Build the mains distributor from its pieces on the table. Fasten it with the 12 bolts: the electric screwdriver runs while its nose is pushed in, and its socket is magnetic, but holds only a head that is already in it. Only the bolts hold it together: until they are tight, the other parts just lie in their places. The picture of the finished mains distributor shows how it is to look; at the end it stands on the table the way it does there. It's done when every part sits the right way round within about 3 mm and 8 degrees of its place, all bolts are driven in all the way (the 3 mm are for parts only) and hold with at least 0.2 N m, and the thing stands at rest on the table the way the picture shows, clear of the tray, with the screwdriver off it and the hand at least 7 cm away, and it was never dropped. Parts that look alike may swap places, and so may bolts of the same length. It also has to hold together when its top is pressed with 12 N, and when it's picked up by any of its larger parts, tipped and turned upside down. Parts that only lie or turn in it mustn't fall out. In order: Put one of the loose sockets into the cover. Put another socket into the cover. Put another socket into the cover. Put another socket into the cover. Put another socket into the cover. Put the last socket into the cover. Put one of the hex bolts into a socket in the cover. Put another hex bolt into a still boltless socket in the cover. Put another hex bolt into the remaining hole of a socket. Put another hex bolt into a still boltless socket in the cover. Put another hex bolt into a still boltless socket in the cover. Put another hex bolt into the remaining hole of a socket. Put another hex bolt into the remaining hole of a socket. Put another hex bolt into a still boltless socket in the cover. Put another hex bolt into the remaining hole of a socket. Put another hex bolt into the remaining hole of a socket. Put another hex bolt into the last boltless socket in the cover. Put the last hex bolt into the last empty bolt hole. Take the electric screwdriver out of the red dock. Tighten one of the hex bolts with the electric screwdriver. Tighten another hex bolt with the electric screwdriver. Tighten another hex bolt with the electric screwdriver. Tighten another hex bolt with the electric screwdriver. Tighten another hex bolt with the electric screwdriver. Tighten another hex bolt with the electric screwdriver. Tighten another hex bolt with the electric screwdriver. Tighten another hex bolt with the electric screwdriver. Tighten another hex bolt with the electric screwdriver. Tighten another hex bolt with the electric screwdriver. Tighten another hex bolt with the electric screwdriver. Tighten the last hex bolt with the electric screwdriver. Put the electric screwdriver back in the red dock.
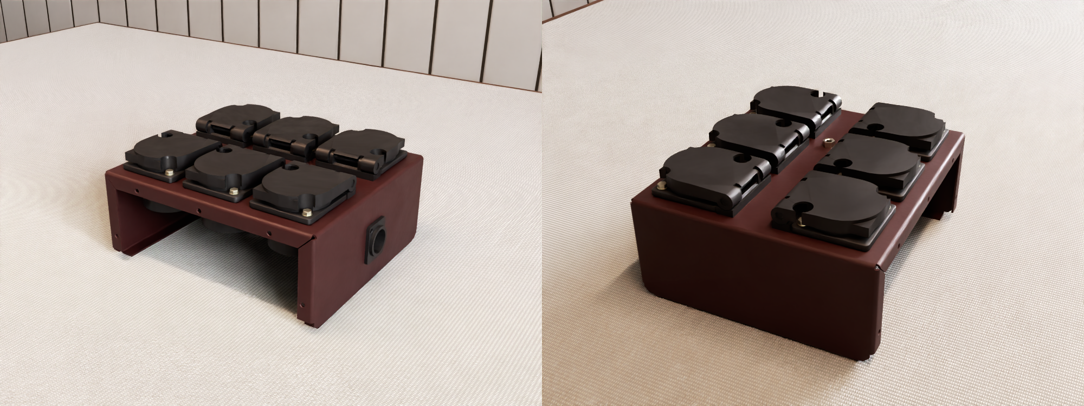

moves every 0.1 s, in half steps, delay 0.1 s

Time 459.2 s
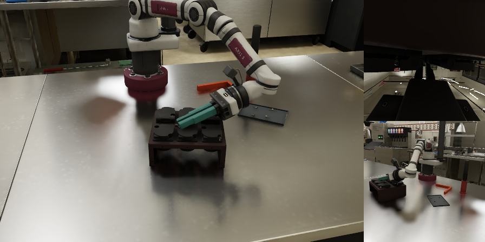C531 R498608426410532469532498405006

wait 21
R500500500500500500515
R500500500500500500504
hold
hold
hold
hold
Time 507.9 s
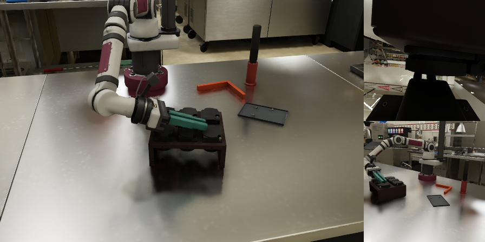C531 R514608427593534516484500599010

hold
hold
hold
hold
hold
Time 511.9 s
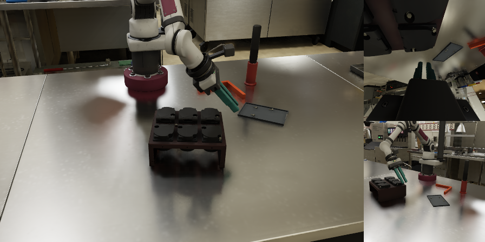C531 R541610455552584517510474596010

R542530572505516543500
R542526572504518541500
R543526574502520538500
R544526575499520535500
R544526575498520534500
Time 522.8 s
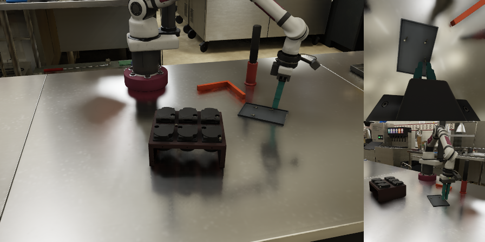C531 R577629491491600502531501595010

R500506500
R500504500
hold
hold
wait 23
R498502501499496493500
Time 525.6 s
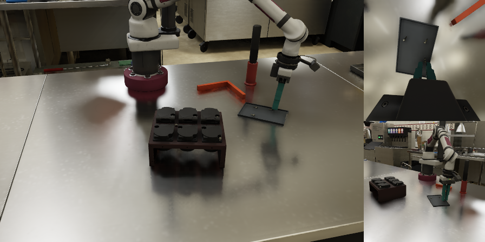C531 R577630491491600502531501595010

R495506504497492484500
R495508504495494485500
R498508501
R499506493
R498502486
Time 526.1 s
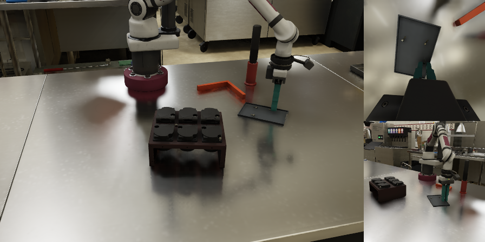C531 R576632491500600499528501596010

R497496487
R499492496
R500490500
R501492502
R500494500
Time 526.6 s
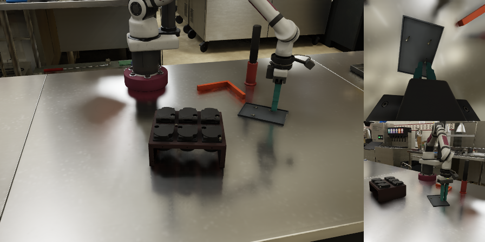C531 R576630490500600499528501596010

hold
hold
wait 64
R496494501500494500500
R490488504500484500500
R483488504498474501500
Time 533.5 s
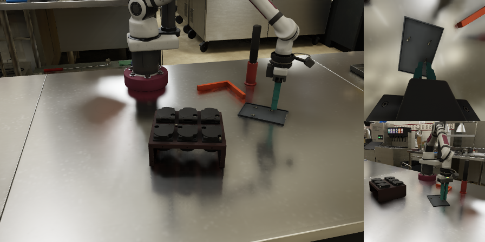C531 R575628490500600499523501597010

R476490505500464503500
R471490506500456503500
R467492508498450504500
R467496508500446506500
R467496508500446506500
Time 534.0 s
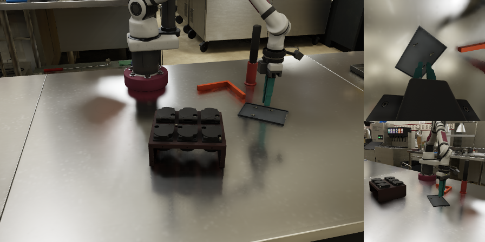C531 R567626492498600497481502598010

R465496509500446506500
R464496510500446506500
R465496509498448504500
R467498508498450504500
R471504506500456506500
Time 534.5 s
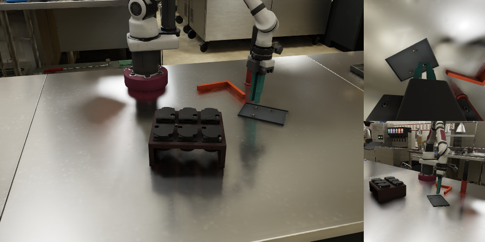C531 R558625494496600494437502577010

R477510507500464506500
R483514504500476503500
R489516502498486501500
R496514501
R498510501501498502500
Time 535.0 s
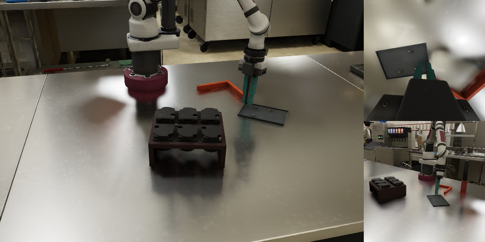C531 R554629495495600492422501563010

R500506500
R502506499500500500500
hold
hold
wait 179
R502494499500504500500
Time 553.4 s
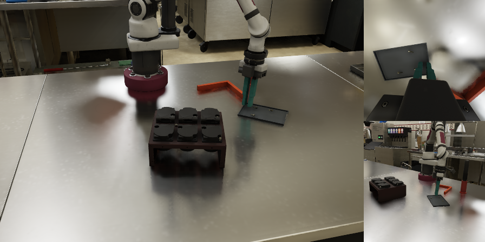C531 R554630495495600493422501563010

R506486498500512500500
R511478498500524500500
R517474496500536500500
R523476493500546500500
R526480491500554500500
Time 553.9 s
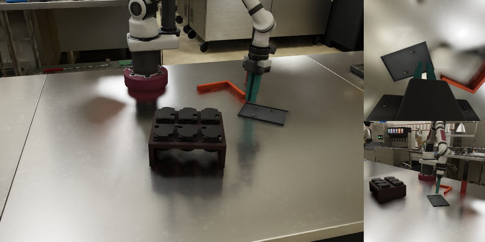C531 R558624494493600494441501581010

R528486492500558500500
R528490492500560500500
R529492491499558498500
R529494491499558498500
R530496492500558500500
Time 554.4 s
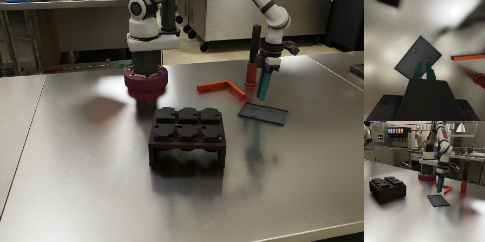C531 R565621492491600498492501600010

R530500492500558500500
R530504492499558498500
R530508492499558498500
R526514493499552498500
R522520494499544498500
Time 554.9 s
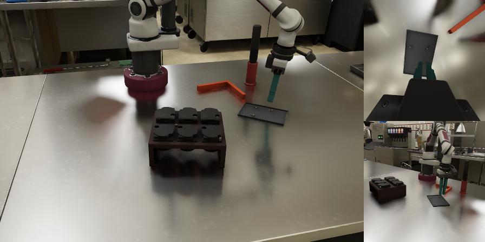C531 R573623490492600503543501590010

R517526496502534499500
R512528495502522499500
R506522498499512498500
R502514499
R500508500
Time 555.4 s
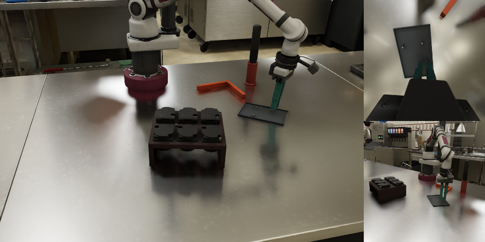C531 R576629489493600504560501580010

R500506500
R502506499
hold
R500500500
hold
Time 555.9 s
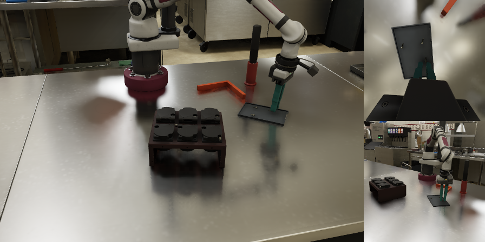C531 R576630489493600504559501580010

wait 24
R501502502
R501508504
R501514504
R503514503
R501508502
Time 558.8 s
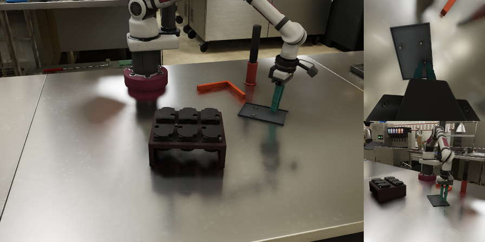C531 R576632489493600504559501580010

R500504500
hold
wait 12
R500502500500500500497
hold
hold
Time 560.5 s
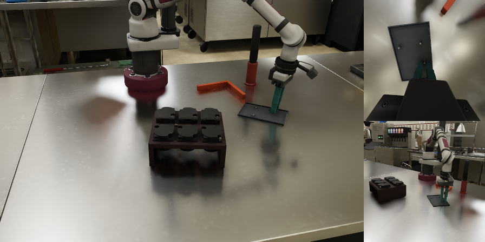C531 R576633489493600504559501580007

hold
hold
R500502500500500500497
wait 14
R499500498
R496490495
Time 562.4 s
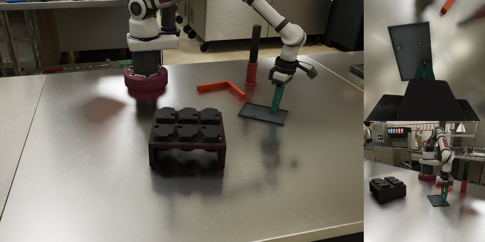C531 R576633489493600504559500581006

R494476490500498497500
R487468476503494492500
R479466463507490486500
R467466447507488481500
R456466435506484476500
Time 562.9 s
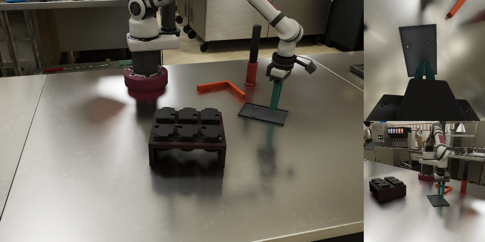C531 R573626483501600507555494583006

R450466427505484472500
R446466425502484469500
R443466422501484467500
R440466425500484466500
R439466426495486464500
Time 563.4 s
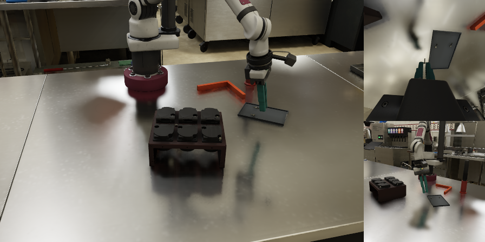C531 R558616464527595512538478590006

R437466427493486464500
R437468427491486463500
R438468429490488461500
R437468430489490460500
R434468430486490456500
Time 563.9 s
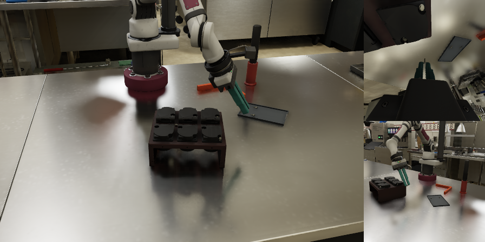C531 R541607445557581511518475595006

R431472430483492456500
R428478430480494456500
R427486431478496456500
R428496435476498457500
R434506446477500462500
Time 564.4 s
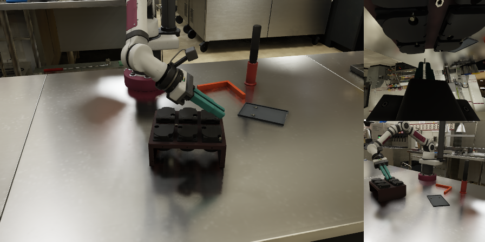C531 R521601427584553504504487599006

R444514456481500469500
R461518470486502478500
R476520484491502487500
R489516494
R496512498499500498500
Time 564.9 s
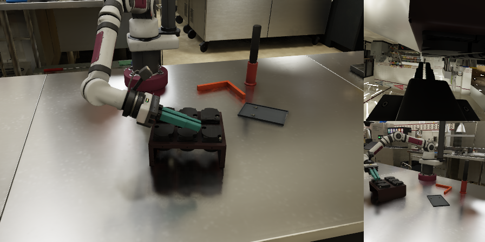C531 R510605418594534498503500600006

R500508500
R500508500
hold
hold
hold
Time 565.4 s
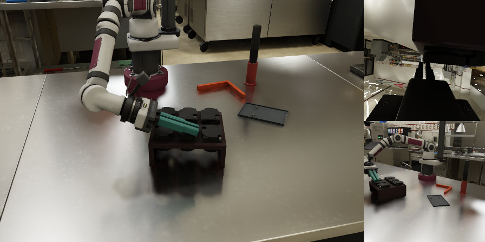C531 R509607418594534498503500600006

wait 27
R497502500499500498500
R497504500500500497500
R497506500
R500506500
hold
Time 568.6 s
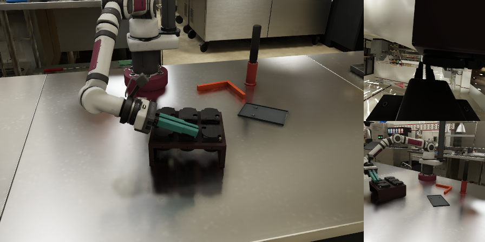C531 R509608418595532498503500600006

hold
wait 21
R500500500500500500504
hold
hold
hold
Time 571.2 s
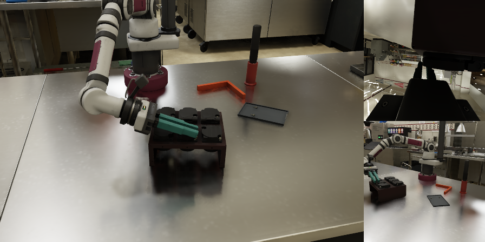C531 R509608418595532498503500600010

hold
hold
hold
hold
hold
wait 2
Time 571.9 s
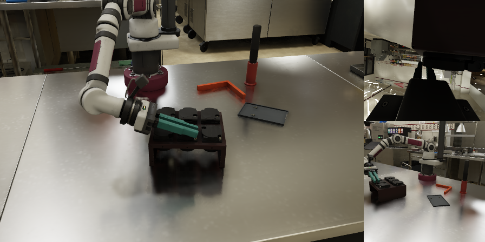C531 R509608418595532498503500600010

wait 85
R503496503501500502500
R507488508502500506500
R517482517507500515500
R532478528513500524500
R547482542516502531500
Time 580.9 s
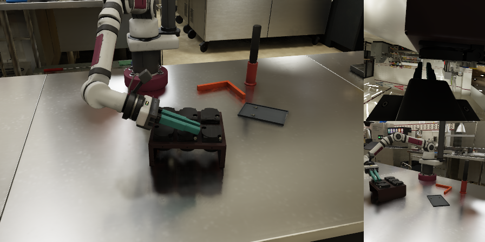C531 R512605421592539499503496600010

R561490558520502538500
R567500569521504545500
R569508573521506548500
R566516573519510547500
R562524571517512547500
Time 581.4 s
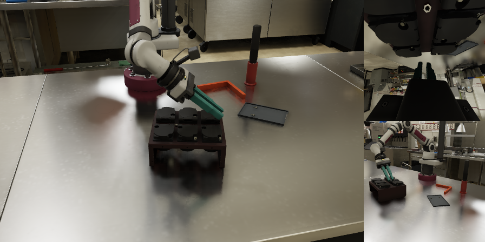C531 R529604437571570504513482597010

R555530569512512545500
R552532569510512542500
R546534568510514539500
R543532568507514536500
R539532569505516533500
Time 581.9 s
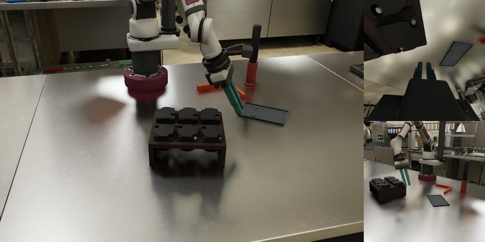C531 R543613455540592505532481593010

R540530571505516533500
R540530571503516531500
R540532574501518531500
R538534568498518528500
R533534556497514524500
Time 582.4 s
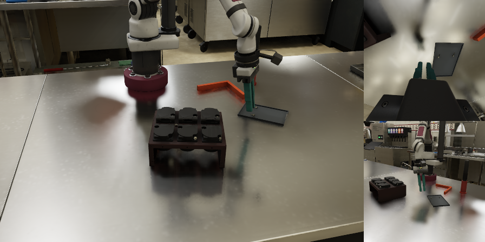C531 R554621474512599502550492586010

R523534541496512517500
R515530527496508511500
R509522513
R502514506
R500508500
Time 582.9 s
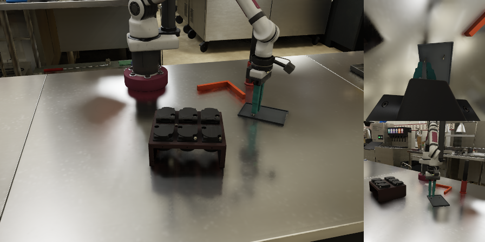C531 R559629481500600499557501582010

R499506498500502500500
R500504500
R500502500500500500500
hold
hold
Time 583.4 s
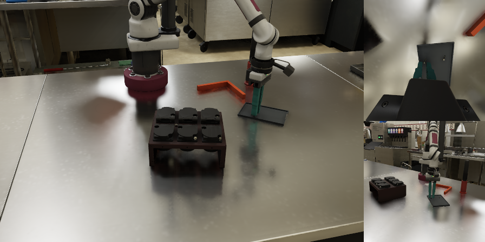C531 R559630481500600499557501582010

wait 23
R500502500
R500504500500502500500
R500506500
R500508500
R504506502
R511502506
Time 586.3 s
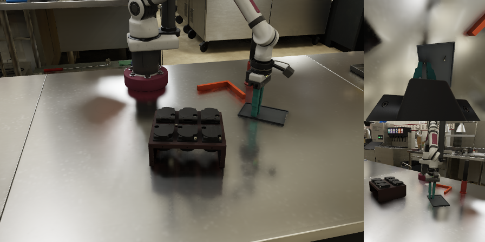C531 R559632481500600499558501581010

R511496506
R504492502
R500490500501490502500
R498494501502474506500
R500498503504464507500
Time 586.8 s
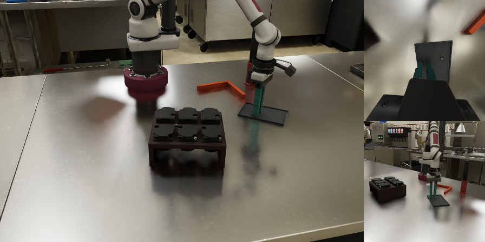C531 R560630482498600500551501586010

R501498504504462507500
R503498503502462506500
R503498503502462506500
R501498502502472506500
hold
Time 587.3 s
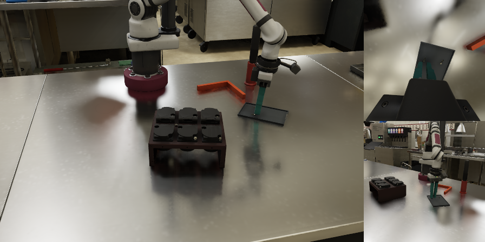C531 R561630483492600501521501598010

hold
R500500500500500500500
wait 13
R500502500499506498500
R499502498499520496500
R497502497499530493500
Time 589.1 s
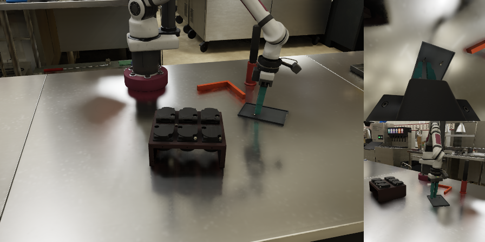C531 R561630483493600501525501597010

R496504498496534493500
R495504497496534493500
R496504495496534493500
R497504497498526494500
R499506498
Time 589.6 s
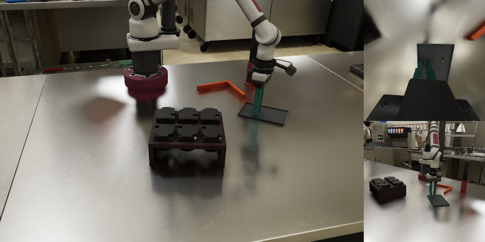C531 R560631482500600499552501585010

R501506502
R504504507500500500500
R507498508
R503492503
R500490500501494502500
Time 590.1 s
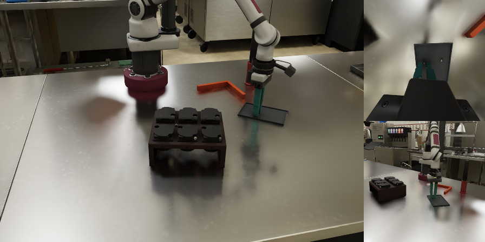C531 R561631483500600499553501585010

R500494500502484506500
R501496502504476507500
R501498502504474507500
R501498502502474506500
R501498502502474506500
